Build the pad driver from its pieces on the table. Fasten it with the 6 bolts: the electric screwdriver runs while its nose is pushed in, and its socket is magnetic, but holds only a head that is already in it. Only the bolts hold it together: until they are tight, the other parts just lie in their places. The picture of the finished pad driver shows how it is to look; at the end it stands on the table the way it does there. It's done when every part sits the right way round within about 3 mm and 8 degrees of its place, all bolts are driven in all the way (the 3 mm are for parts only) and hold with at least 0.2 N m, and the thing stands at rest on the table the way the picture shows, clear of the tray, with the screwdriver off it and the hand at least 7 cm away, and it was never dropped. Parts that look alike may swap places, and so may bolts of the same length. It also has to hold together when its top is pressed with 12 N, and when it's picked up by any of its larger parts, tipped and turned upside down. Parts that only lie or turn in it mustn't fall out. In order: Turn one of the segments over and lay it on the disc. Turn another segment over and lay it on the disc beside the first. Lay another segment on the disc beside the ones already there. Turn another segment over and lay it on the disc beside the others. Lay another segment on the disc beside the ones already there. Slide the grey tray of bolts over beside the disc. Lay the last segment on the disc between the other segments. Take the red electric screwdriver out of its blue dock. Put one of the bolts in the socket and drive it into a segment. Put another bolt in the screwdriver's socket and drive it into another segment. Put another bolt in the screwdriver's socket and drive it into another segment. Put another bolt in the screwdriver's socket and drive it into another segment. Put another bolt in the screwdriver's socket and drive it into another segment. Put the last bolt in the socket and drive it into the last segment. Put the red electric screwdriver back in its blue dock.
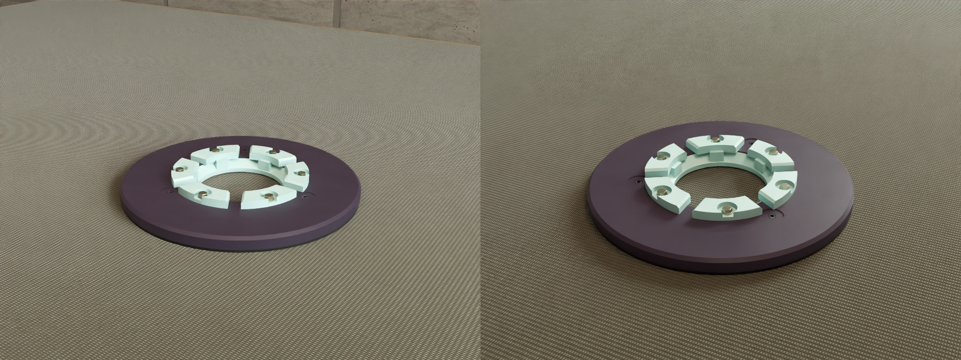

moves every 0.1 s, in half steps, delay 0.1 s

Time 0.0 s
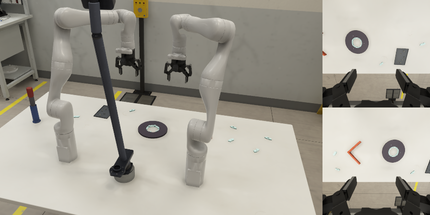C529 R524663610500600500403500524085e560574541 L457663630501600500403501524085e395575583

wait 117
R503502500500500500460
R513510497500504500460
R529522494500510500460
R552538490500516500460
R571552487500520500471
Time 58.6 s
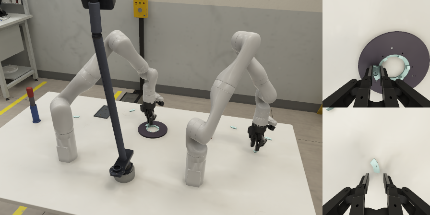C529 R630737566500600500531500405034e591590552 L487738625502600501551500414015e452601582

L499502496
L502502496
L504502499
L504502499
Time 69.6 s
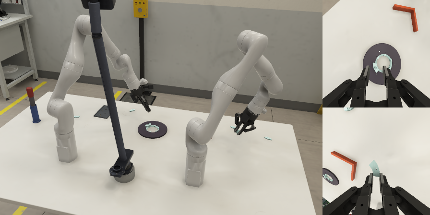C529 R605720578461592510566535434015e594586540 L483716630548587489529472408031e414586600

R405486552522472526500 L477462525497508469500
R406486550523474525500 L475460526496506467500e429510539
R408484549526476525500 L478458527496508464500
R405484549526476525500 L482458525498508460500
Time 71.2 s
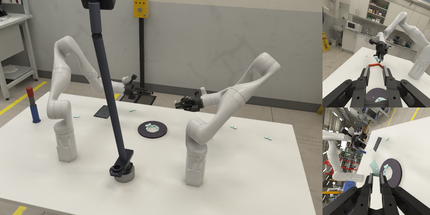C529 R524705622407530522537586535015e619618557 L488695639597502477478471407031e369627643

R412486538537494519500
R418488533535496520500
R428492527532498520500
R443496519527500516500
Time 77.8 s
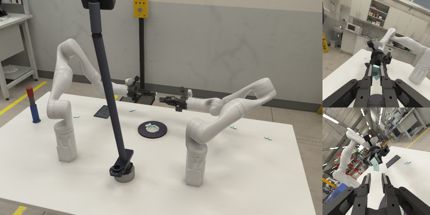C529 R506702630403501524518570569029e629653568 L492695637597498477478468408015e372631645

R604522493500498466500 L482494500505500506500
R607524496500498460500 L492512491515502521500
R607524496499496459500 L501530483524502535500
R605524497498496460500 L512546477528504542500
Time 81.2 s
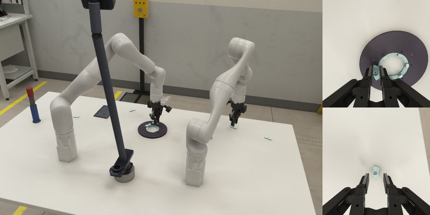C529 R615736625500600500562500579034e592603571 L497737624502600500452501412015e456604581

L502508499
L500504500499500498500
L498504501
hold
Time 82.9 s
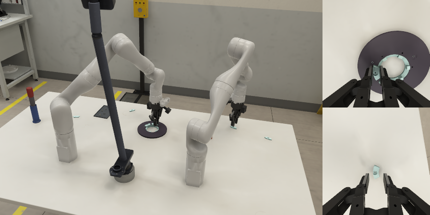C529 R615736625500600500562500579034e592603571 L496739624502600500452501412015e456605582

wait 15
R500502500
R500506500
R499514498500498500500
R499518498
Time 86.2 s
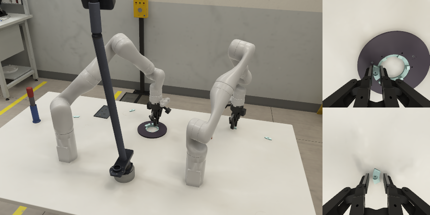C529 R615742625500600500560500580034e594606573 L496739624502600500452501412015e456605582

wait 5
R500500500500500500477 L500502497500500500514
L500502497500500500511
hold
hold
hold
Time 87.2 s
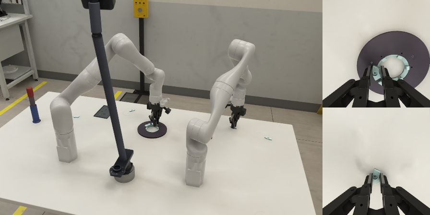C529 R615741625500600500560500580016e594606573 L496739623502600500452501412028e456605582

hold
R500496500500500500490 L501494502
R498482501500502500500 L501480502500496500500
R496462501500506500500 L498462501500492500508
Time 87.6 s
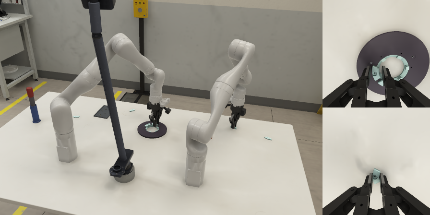C529 R615740625500600500561500579016e593605573 L496737623502600500453501412027e456604581

R483444499500508500500 L487442500500488500500
R465440496500512500500 L469436503498486501500
R436454496500512500500 L444446511498484501500e461460485
R413476493498514501500 L416470519500482503500
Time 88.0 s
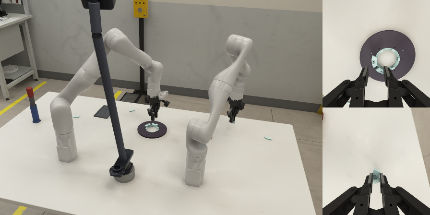C529 R608729624500600501567500574016e586597568 L490725624502600500462501407035e449596578

R396492491498514501500 L401490519500482500500
R393496491499514498500 L395498521500484500500
R390498491500512500500 L389502523500484500500
R387496491500512500500 L389504521498482501500e455476515
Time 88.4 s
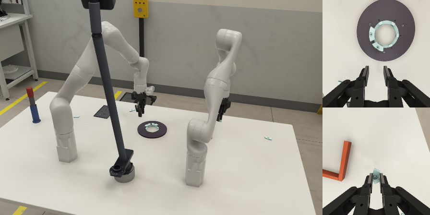C529 R588728623500600500573501568016e576593569 L471724628502600500472501404035e441591579

R389494489500514500500 L389502521498482501500
R387496488500514500500 L389502518500482503500
R390500488500514500500 L388502519501482502500
R386498492501512502500 L386500517500484500500e455484517
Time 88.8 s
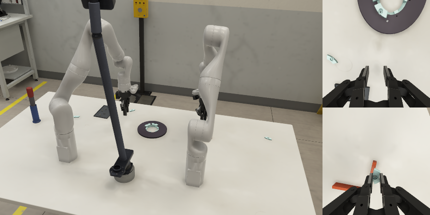C529 R564727620500600500580500560016e562588569 L447725632501600500485500401035e431586583

R384500490500512500500 L386498520500484500500
R384498490500514500500 L391500519501482502500
R387498488500514500500 L391500519500482503500
R389500489500514500500e428498495 L392498521498482501500
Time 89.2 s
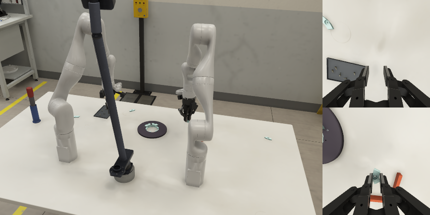C529 R540727618500600500586500552016e547586568 L423725636501600500498501400035e420583588

R390500491500514500500 L392498521500482500500
R390500494500512500500 L392502518500482500500
R390500494501512502500 L389504518501484502500e461502531
R390500491500514500500 L386504517500484503500
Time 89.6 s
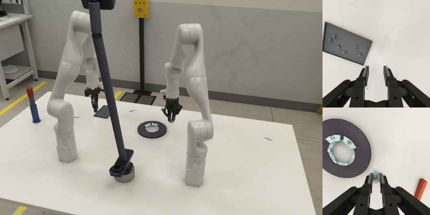C529 R516727616500600500590500543016e532586568 L400725641501600501511500401035e410582593

R390498491500514500500 L388504519498482501500
R390498491500512500500 L390502522500482500500
R400504490500514500500 L399508520500482500500
R411510491501514502500 L414514515501482502500
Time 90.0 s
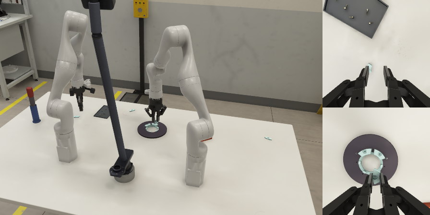C529 R493727614500600500594500534016e518588566 L377725645501600501523500403035e400583601

R435522495500512503500 L435528510500484503500e478522542
R459534498498512501500 L457538508500484500500
R480536501500512500500 L477542504500486500500
R489532499501508502500 L487534503501488502500
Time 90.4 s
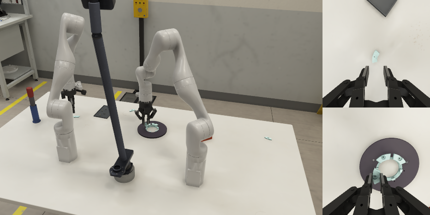C529 R481732613500600500597500524016e508593568 L364732647500600500535500406035e393588610

R497524500501506502500 L498526501
R502516499 L499516498500496500500
L502506499500498500500
hold
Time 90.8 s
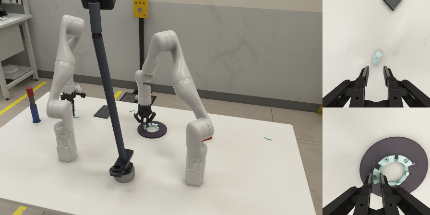C529 R480736613499600500598501521016e506596570 L363737647500600500540500408035e391591614

hold
R500500500500502500500
hold
hold
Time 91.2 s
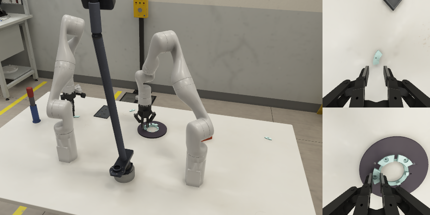C529 R480737613499600500598501520016e506596570 L363737647500600500540500408035e391591614

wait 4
R501502502
R501508504499504498500
R500510506
R497508503
R498506501
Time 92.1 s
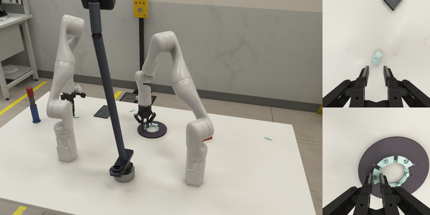C529 R480738614500600499598500518016e505597571 L363737647500600500540500408035e391591614

R500506500502502499500
R502504499
R500504497500500500500
R502504496
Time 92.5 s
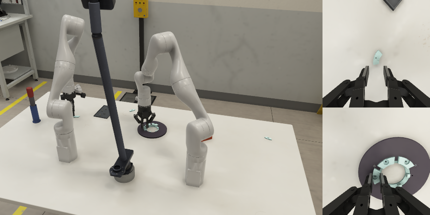C529 R480738614500600500599499517016e504597571 L363737647500600500540500408035e391591614

hold
R503504495
hold
R503504495
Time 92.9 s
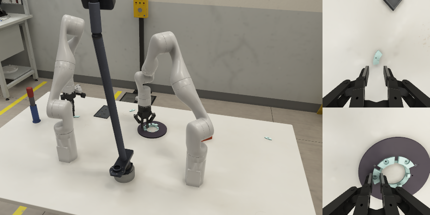C529 R480738614500600500598500517016e504597571 L363737647500600500540500408035e391591614

R500502497
R500502497
R502502499
R503504500
R504504502
hold
R504504502
R504504502
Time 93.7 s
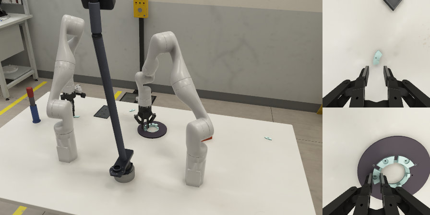C529 R480739613500600500598500518016e505597571 L363737647500600500540500408035e391591614

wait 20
L500502500
L501510502
L501518502
L500522500
L500520500501502502500
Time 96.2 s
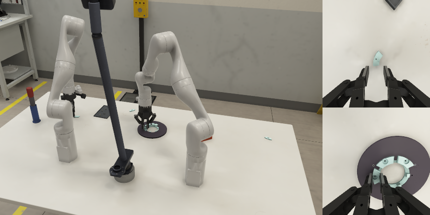C529 R480739614500600500598500518016e505597571 L364739647500600500540500408035e391592616

L499514498
L500504500
hold
hold
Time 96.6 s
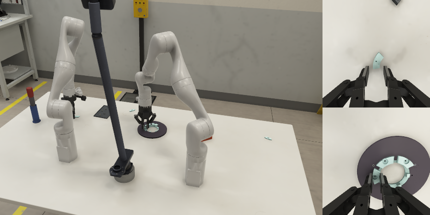C529 R480739614500600500598500518016e505597571 L363742647499600500539501408035e390594617

hold
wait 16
R503504500500500500514 L500500500500500500477
R503504500500500500510
hold
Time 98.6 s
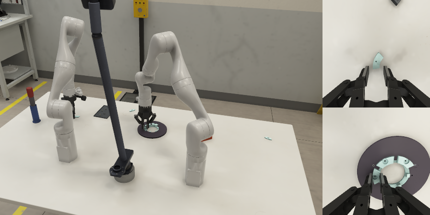C529 R480739614500600500598500518016e505597571 L363741647499600501539501408035e390593617

hold
hold
L500500500500500500494
hold
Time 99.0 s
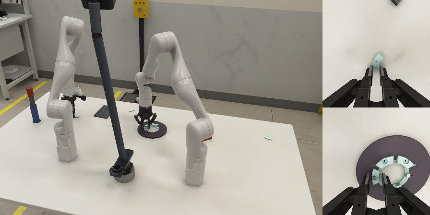C529 R481739613500600500598500518026e505597571 L363741647499600501539501408015e390593617

hold
R498494501501500502500 L500496500500500497500
R498478501502500509500 L501482502499496493500e496492493
R500460503504500517504 L501462502498492488500
R507446505506500526500 L507442499494490484500
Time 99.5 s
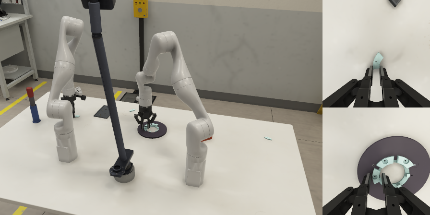C529 R481736614496600501598504518026e510594570 L364739647503600500541499409015e389592615

R511440504507498533500 L513434497492486478500
R518442509508498535500 L530436498491484474500
R522452510507498530500 L549446493488484471500
R527462514506500529500 L574460492488484471500
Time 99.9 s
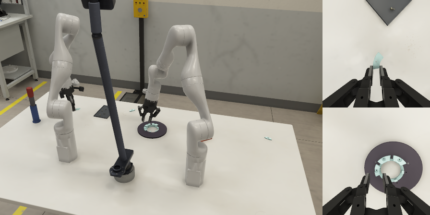C529 R483725615474596507595524520030e532586567 L368726646518598496549487414015e385587610

R534468516505500527500 L590470492487484469500
R538472517505500527500 L600478491485484470500e504506507
R538472517506498526500 L602480490485482470500
R541472518506498526500 L606480489485484470500
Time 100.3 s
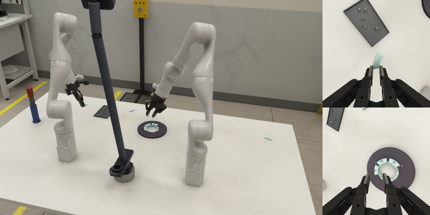C529 R490718618457590511589540521030e554586567 L387719645539592491554469422015e385587610

R544472518506498529500 L605480487483484470500
R548472522506500532500 L605480487483484470500
R552470524506500532500e624540492 L602480487483486470500e507514518
R553468526507498533500 L601478486481486471500
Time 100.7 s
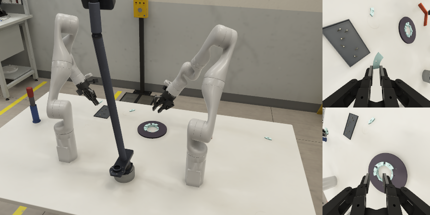C529 R500712622441579515580555525030e579591565 L409714642558580486554449433015e386589612

R556466529510498539500 L602478484480486473500
R559462529512498545500 L603478486480486473500
R554458530513498549500 L603478489480488473500
R533464530514498554500 L602478490480488473500
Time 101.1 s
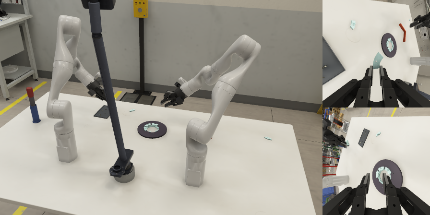C529 R510705627424562519565570530030e600602562 L428710640572567482549432446015e388591615

R509474529514500554500 L602480490478490471500e516530534
R485480526514500554500 L600480489478490471500
R468484524514500551500 L599480487477490473500
R462490517512500542500 L599478487477490473500
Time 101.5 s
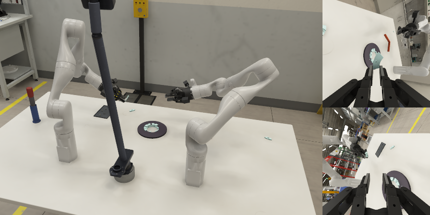C529 R513698633407529523536585538030e624630562 L449705638585548478538416461015e391597621

R463494513508500535500 L599480487477492473500
R472498508506500526500 L599482487475494474500
R481502503504500515500 L595486485475494474500e534552540
R491500502502502506500 L588490483477494475500
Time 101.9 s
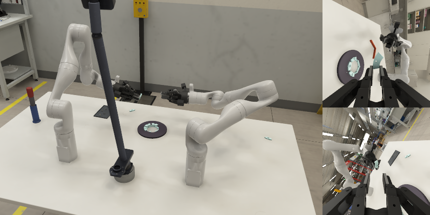C529 R505697636403503524513589544030e631657567 L470701636593528476523405478015e395605629

L580494483478496477500
L563496488480498480500
L551498489485498482500
L532498491490498488500
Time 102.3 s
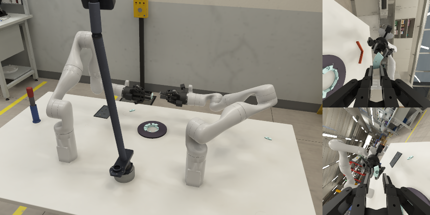C529 R504697636403500524511588545030e631661567 L487699633597508475507400494015e401616636

L522500492494500492500
hold
L503502497497500500500
hold
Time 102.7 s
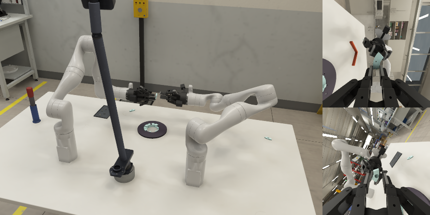C529 R504697636403500524511589545030e631661567 L492698631597501476500400499015e403622639

L500500500
hold
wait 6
R498500501500500500496
R490500503499498498500
